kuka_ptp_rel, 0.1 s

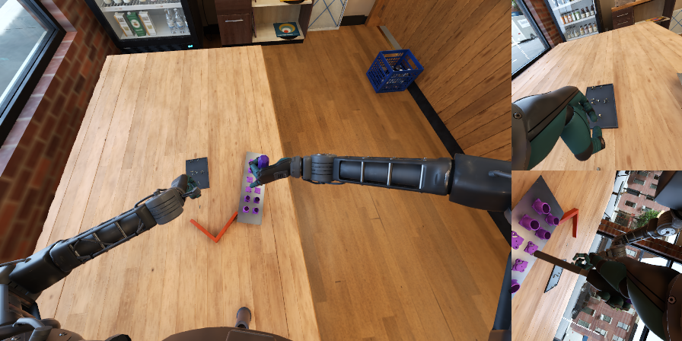R joints 102 33 -132 106 -133 -30 135, 480 55 192, 59 75 -29, -79 62 1, 0, tips 65 96 79, 21 31 74, 5 27 65, -11 32 67. L joints 0 62 -33 134 14 -77 102, 407 260 47, 11 -27 -96, -78 -62 8, 3, tips 18 -34 106, 18 -60 108, 7 -43 74, -10 -41 66. Torso joints 321. Base. Head 7 66. Camera 219 7 702, 41 5 -91, 12 -99 0

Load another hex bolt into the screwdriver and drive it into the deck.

R: PTP_REL {A1 0.01, A2 0.04, A3 -0.03, A4 0.05, A5 -0.01, A6 0.01, A7 -0.01}
L: PTP_REL {A1 0.53, A2 -3.34, A3 -1.23, A4 -0.19, A5 -2.63, A6 -6.41, A7 2.57}
L: GRIP(2.6)
